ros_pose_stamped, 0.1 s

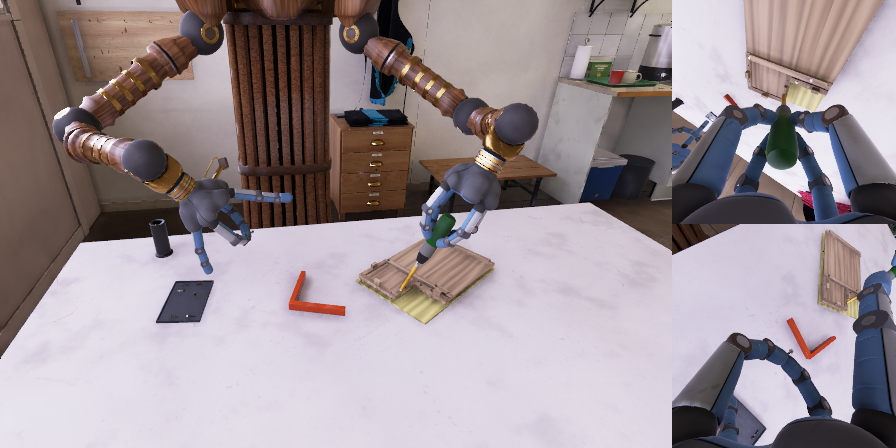R 617 -143 141, -10 66 -74, 99 7 -7, 0, tips 0 -7 162, 133 0 168, 0 7 162, -133 0 167. L 741 278 171, -1 -46 -89, -4 89 -46, 29, tips 0 25 178, 27 0 178, 2 -24 178, -22 0 177. Base. Camera 1467 -108 629, -86 18 -48, 19 98 1
right_pose: {position: {x: 0.6167, y: -0.1434, z: 0.1407}, orientation: {x: -0.646, y: -0.674, z: -0.217, w: 0.284}}
right_gripper: {position: 0.0000}
right_thumb: {thumb_x: 0.0000, thumb_y: -0.0071, thumb_z: 0.1623}
right_index: {index_x: 0.1333, index_y: -0.0002, index_z: 0.1680}
right_middle: {middle_x: 0.0002, middle_y: 0.0071, middle_z: 0.1622}
right_ring: {ring_x: -0.1331, ring_y: -0.0003, ring_z: 0.1673}
left_pose: {position: {x: 0.7407, y: 0.2778, z: 0.1707}, orientation: {x: 0.017, y: -0.971, z: 0.236, w: 0.012}}
left_gripper: {position: 0.0292}
left_thumb: {thumb_x: 0.0000, thumb_y: 0.0252, thumb_z: 0.1777}
left_index: {index_x: 0.0274, index_y: 0.0002, index_z: 0.1783}
left_middle: {middle_x: 0.0016, middle_y: -0.0236, middle_z: 0.1775}
left_ring: {ring_x: -0.0216, ring_y: 0.0005, ring_z: 0.1772}
base: {forward: 0.0000, left: 0.0000, turn_left: 0.000}

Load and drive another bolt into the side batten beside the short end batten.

right_pose: {position: {x: 0.6087, y: -0.0974, z: 0.1583}, orientation: {x: -0.604, y: -0.630, z: -0.315, w: 0.373}}
right_thumb: {thumb_x: 0.0000, thumb_y: -0.0062, thumb_z: 0.1621}
right_index: {index_x: 0.1384, index_y: -0.0002, index_z: 0.1638}
right_middle: {middle_x: 0.0002, middle_y: 0.0049, middle_z: 0.1601}
left_pose: {position: {x: 0.7414, y: 0.2821, z: 0.1767}, orientation: {x: 0.016, y: -0.967, z: 0.255, w: 0.010}}
left_gripper: {position: 0.0139}
left_thumb: {thumb_x: 0.0040, thumb_y: -0.0031, thumb_z: 0.1595}
left_index: {index_x: -0.0185, index_y: 0.0077, index_z: 0.1453}
left_middle: {middle_x: -0.0014, middle_y: 0.0143, middle_z: 0.1515}
left_ring: {ring_x: 0.0044, ring_y: -0.0085, ring_z: 0.1611}
base: {forward: 0.0000, left: 0.0001, turn_left: 0.000}
